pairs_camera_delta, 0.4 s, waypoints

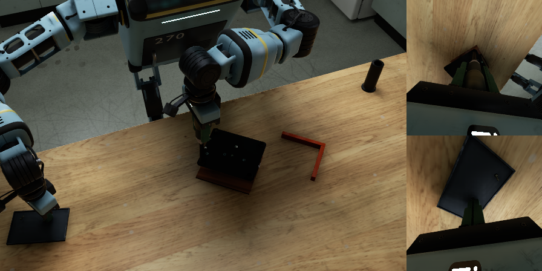R -412 212 1139, 0 64 77, -76 -50 42, 2. L -5 -10 1075, 1 64 77, -42 -69 59, 35. Camera 1022, -1 -64 -77

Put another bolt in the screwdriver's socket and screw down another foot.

R: position x=+11 y=-26 z=-20 rotation rx=-0.1 ry=-0.8 rz=-1.8 grip=-2 | L: position x=+0 y=-1 z=-2 rotation rx=+0.2 ry=-1.0 rz=-1.2 grip=-35
